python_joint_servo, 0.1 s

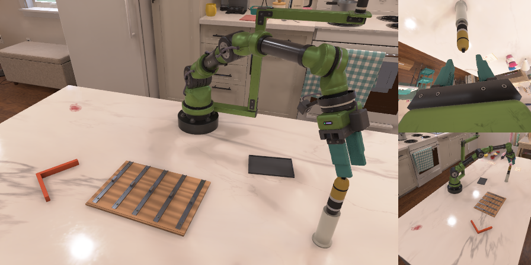R joints -43 50 11 37 -27 78 -33, 445 492 248, 27 38 -88, -86 51 -4, 52. Camera 988 351 632, -79 -28 -54, -33 95 -1
arm.servo_j([-0.748, 0.874, 0.188, 0.643, -0.472, 1.354, -0.582])
arm.gripper.move(0.052)

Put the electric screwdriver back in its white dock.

finish()
